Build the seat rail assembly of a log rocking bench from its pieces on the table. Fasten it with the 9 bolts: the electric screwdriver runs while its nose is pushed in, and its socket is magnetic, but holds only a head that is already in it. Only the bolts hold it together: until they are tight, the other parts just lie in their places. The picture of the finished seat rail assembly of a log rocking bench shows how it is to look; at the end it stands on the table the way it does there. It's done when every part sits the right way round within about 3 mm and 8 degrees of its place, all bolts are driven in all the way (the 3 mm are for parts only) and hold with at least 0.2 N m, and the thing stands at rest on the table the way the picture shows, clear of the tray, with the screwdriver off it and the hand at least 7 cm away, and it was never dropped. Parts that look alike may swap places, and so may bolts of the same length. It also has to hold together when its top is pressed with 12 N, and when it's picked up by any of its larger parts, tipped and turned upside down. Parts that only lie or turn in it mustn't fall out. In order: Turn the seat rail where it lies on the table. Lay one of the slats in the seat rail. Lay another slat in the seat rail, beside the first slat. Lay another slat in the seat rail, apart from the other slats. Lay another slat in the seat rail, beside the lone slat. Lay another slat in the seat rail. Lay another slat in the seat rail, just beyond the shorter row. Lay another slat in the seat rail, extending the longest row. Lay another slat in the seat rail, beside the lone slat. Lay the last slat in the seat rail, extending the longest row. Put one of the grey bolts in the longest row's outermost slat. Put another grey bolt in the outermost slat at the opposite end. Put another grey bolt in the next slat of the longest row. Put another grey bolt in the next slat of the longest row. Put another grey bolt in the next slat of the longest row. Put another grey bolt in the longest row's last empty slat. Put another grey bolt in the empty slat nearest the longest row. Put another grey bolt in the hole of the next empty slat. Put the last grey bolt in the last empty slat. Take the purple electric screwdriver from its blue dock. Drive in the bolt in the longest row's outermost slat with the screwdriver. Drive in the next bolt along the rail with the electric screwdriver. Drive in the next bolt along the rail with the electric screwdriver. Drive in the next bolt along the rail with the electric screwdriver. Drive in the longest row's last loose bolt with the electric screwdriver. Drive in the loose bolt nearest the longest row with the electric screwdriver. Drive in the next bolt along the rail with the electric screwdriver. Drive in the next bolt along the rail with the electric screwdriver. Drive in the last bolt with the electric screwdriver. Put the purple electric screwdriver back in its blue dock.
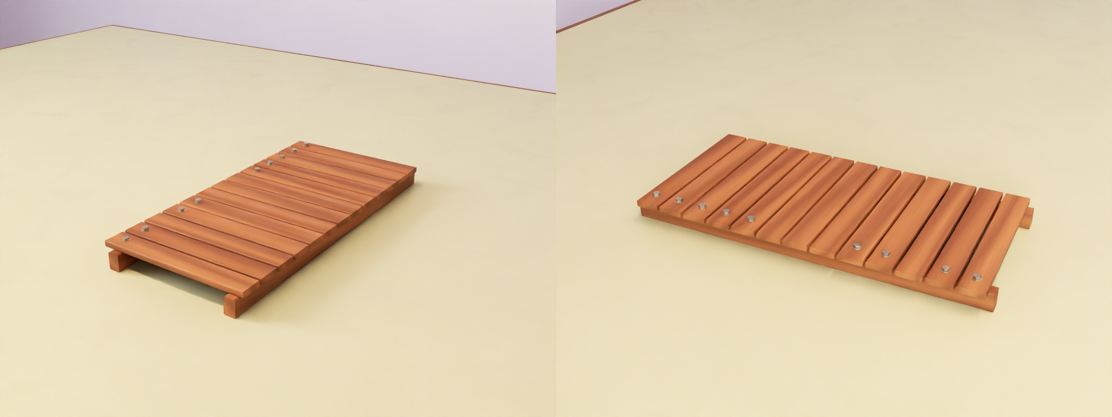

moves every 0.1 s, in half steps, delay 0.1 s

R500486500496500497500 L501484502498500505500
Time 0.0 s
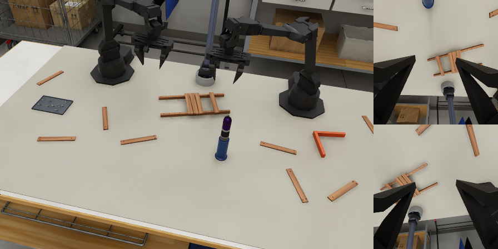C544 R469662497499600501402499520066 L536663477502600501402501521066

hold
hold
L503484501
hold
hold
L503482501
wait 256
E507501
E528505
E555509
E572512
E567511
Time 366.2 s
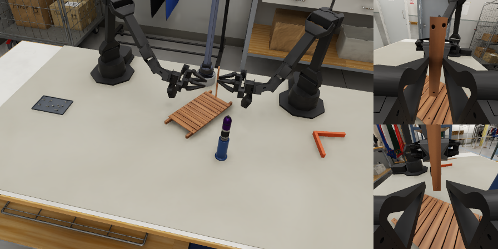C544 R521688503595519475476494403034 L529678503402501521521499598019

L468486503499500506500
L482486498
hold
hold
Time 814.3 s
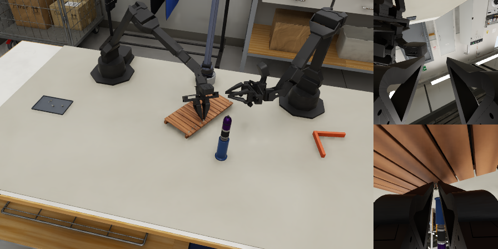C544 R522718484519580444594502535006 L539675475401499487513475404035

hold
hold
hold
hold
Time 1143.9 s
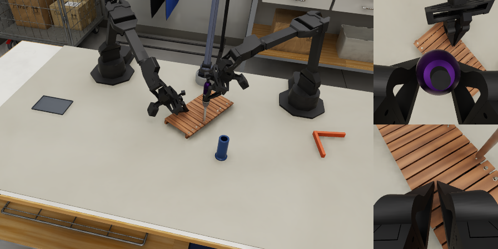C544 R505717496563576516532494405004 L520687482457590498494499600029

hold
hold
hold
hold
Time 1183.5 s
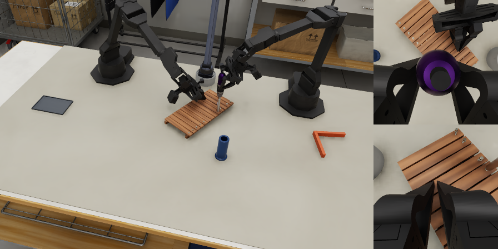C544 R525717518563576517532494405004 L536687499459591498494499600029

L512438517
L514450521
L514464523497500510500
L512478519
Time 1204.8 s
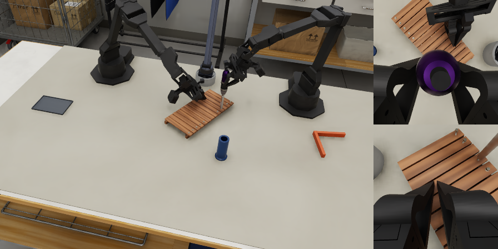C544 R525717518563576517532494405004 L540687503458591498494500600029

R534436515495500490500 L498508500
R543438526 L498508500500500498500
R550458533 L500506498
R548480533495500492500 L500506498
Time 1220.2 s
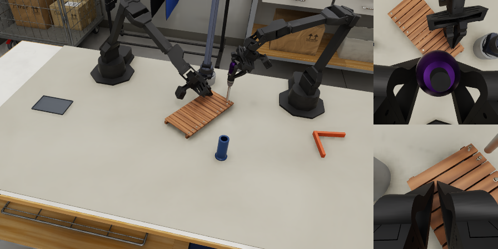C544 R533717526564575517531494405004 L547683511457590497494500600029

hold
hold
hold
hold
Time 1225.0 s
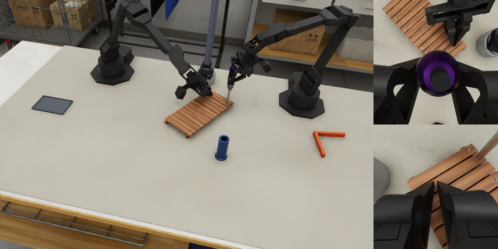C544 R533717526564575517531494405004 L548687511458591498495500600029

hold
hold
hold
hold
hold
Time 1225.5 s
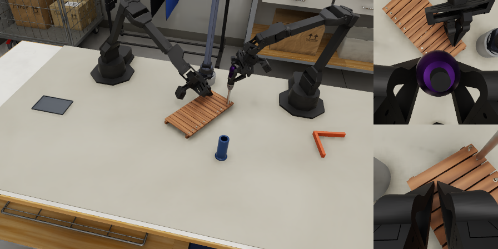C544 R533717526564575517531494405004 L548687511458591498495500600029

hold
hold
hold
hold
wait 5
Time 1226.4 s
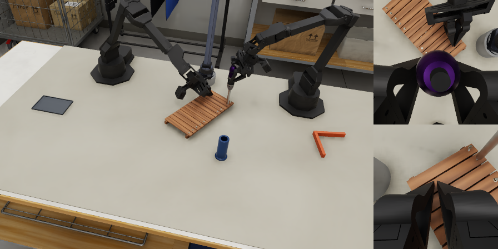C544 R533717526564575517531494405004 L548687511458591498495500600029

hold
hold
hold
hold
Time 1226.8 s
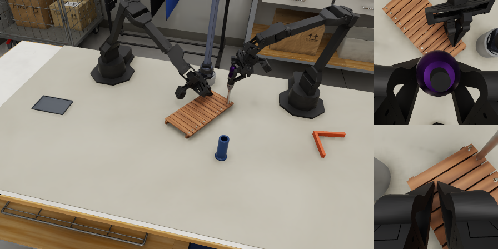C544 R533717526564575517531494405004 L548687511458591498495500600029

hold
hold
hold
hold
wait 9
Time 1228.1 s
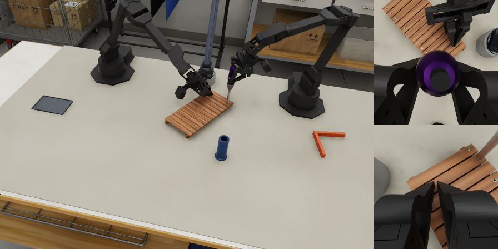C544 R533717526564575517531494405004 L548687511458591498495500600029

hold
hold
hold
hold
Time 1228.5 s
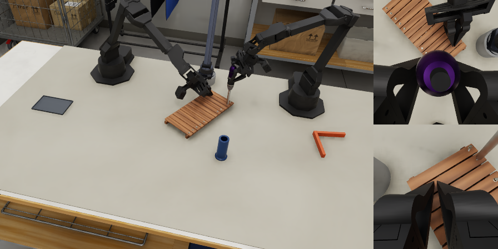C544 R533717526564575517531494405004 L548687511458591498495500600029

hold
hold
hold
R491524507
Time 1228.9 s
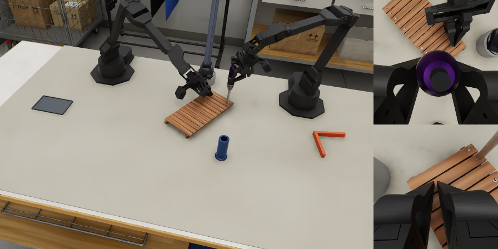C544 R533717526564575517531494405004 L548687511458591498495500600029

R498498502498498502500 L496494498500500502500
R510462497495498494500 L498498498500500500500
R516446500495498490500 L498502496
R523438506 L498506498500500498500
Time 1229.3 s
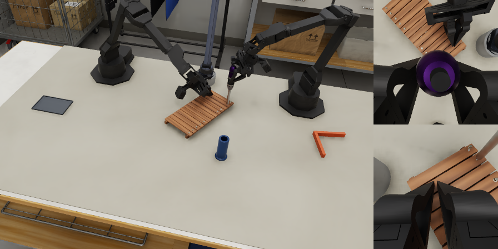C544 R533717526563576517532494405004 L548687511458591498495500600029

R530444513497500490500 L500508498
R534462521497500494500
R532478521 L500506500
R528486515
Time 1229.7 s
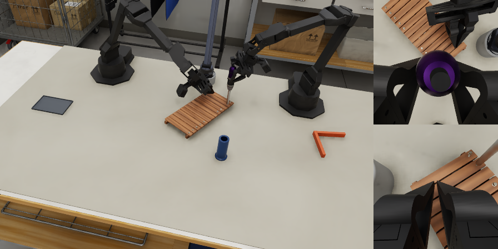C544 R535715529564575517531495405004 L548688511458591498495500600029

R519496510
R511504505498500498500
R502508504500500500500 L498504502
R498512504
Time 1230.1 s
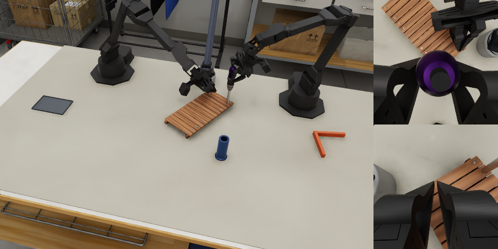C544 R537716530564575516532494405004 L548688511459591498495500600029

R494514505500500502500 L498504500
R494518503500500504500
R490522505
R490526505501498506500 L500504500
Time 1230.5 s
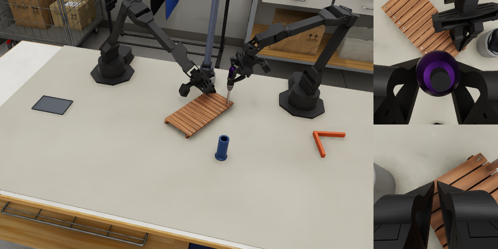C544 R537717531564575517532494405004 L548688511459591498495500600029

hold
hold
L500506500
hold
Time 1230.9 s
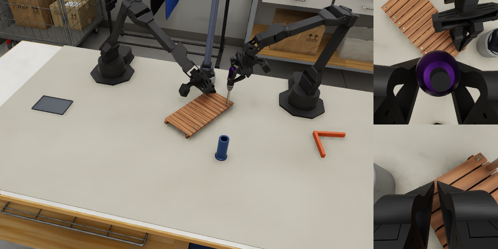C544 R537717531564575517532494405004 L548688511459591498495500600029

hold
hold
hold
L500506500502500498500
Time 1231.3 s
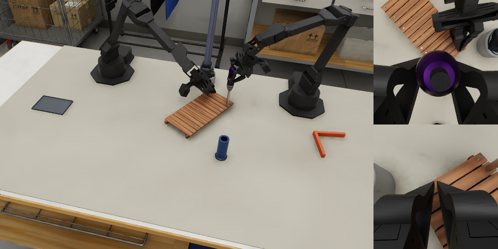C544 R537717531564575517532494405004 L548688511459591498495500600029

hold
hold
hold
hold
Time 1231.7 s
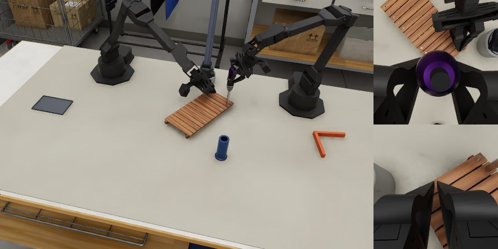C544 R537717531564575517532494405004 L548689511459591498495500600029

hold
L500504500
L500506500
hold
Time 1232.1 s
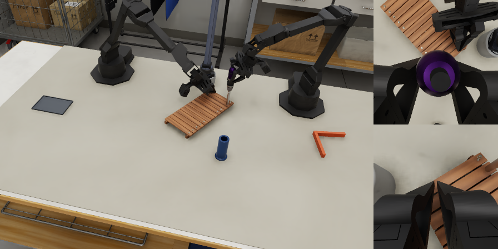C544 R537717531564575517532494405004 L547689511459591498495500600029

L500506500500500498500
hold
hold
hold
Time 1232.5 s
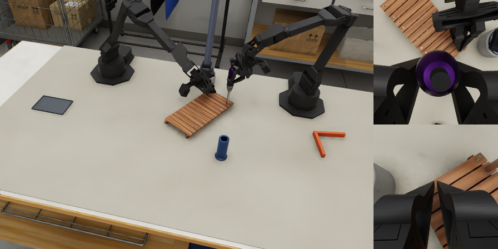C544 R537717531564575517532494405004 L547689511459591498495499600029

L502504502
R488526505
hold
hold
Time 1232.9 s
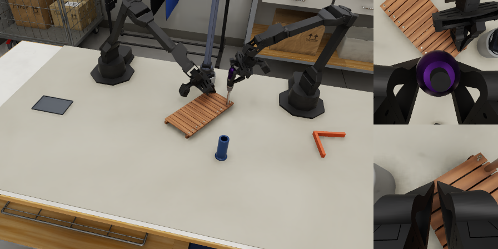C544 R537717531564575517532494405004 L547689511459591498495500600029

L502506502
hold
hold
hold
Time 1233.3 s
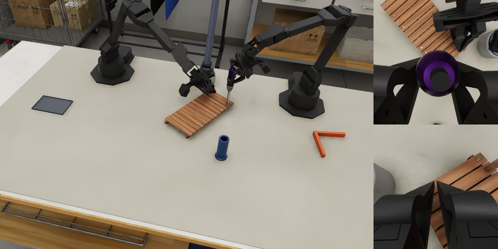C544 R537717531564575517532494405004 L547689511459591498494499600029

L502508502500502498500
hold
L500508502
hold
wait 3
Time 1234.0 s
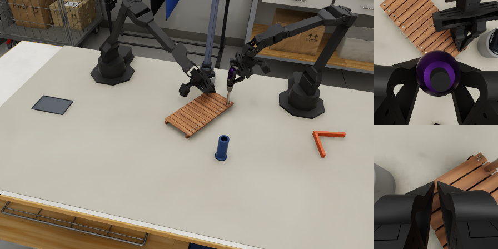C544 R537717531564575517532494405004 L547689511459591498494499600029

hold
hold
hold
hold
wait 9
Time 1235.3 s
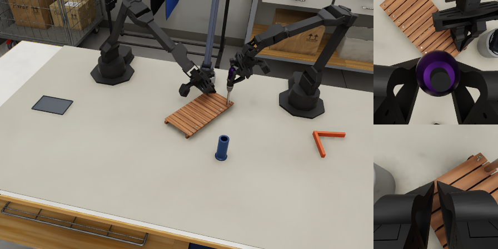C544 R537717531564575517532494405004 L547689511459591498494499600029

hold
hold
hold
hold
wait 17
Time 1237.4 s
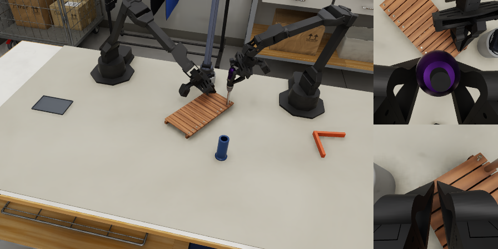C544 R537717531564575517532494405004 L547689511459591498494499600029

hold
hold
hold
hold
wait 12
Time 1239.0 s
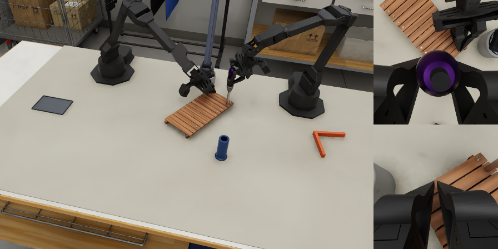C544 R537717531564575517532494405004 L547689511459591498494499600029

L498498502500502500500
L496478500499500506500
L492462499499500510500
L492454497
L492450497
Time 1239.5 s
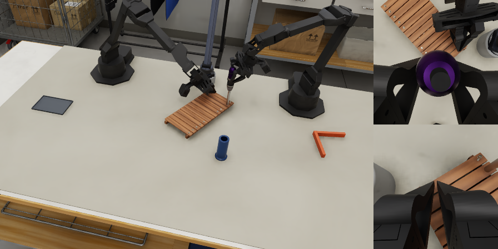C544 R537717531564575517532494405004 L548688511459591498495500600029

L492438501
L497434506
L505442514
L512452521497500510500
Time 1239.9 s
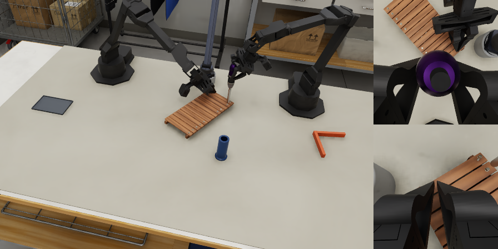C544 R537717531564575517532494405004 L548684512459591498494499600029

L514462523497500512500
L516474520
L512486515497502508500
L505488508
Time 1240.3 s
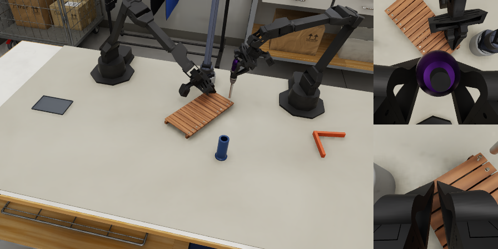C544 R537717531564575517532494405004 L551682515457590498494500600029

L500488504
L500484502499500508500
hold
hold
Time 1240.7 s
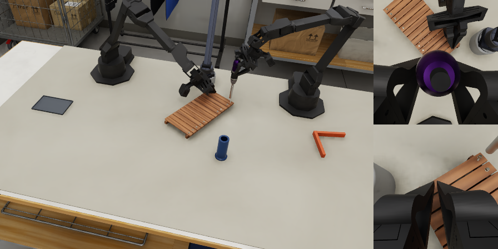C544 R537717531564575517532494405004 L551682515457590497494500600029

hold
hold
hold
hold
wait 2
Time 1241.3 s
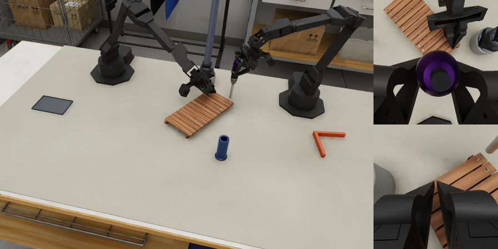C544 R537717531564575517532494405004 L551682515457590497494500600029

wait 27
L496480500
hold
hold
hold
hold
hold
hold
hold
hold
hold
L496482500
L496490500498500504500
L496500500
L498502502
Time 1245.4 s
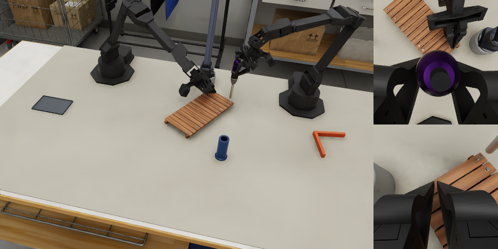C544 R537717531564575517532494405004 L551683515457590497494500600029

L500500504
L500504504
L498510504500500502500
L498510502
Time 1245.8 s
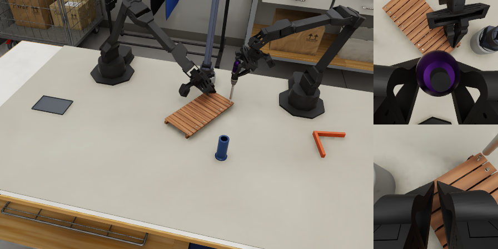C544 R537717531564575517532494405004 L552685516457590497494501600029

L498508502500500500500
hold
L496498504502500502500
L497496506
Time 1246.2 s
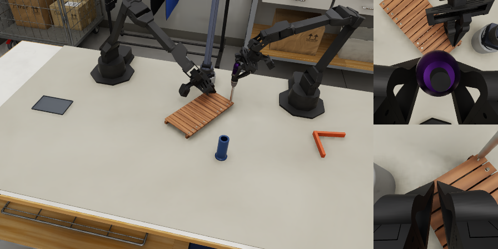C544 R537717531564575517532494405004 L552687516458591497494500600029

hold
L494494503
L494494499500500504500
L494496497
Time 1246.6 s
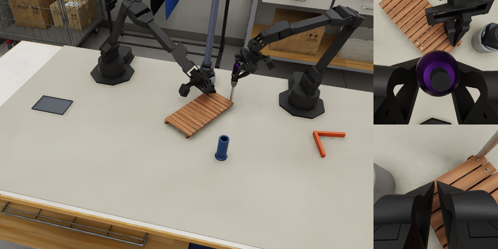C544 R537717531564575517532494405004 L552687516458591497495500600029

L493496495498500502500
L495496492496500502500
L497494492
L500494496498500502500
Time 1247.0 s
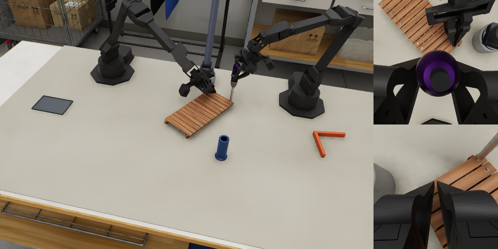C544 R537717531564575517532494405004 L552687515458591497494501600029

L502494502500500500500
L502494504
L503496506502500500500
L501494508
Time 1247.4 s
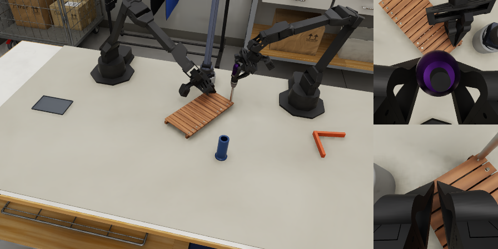C544 R537717531564575517532494405004 L552687515458591497494501600029

L499494508504500502500
L499494506502500502500
L498494500
L498492496500498502500
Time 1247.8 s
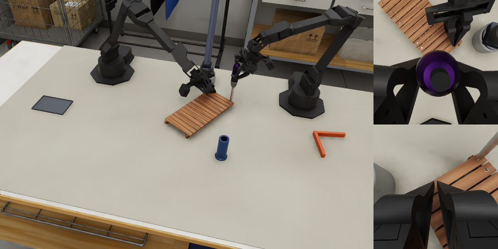C544 R537717531564575517532494405004 L552687516458591497495500600029

L498492496498500502500
L498492496
hold
L498492496
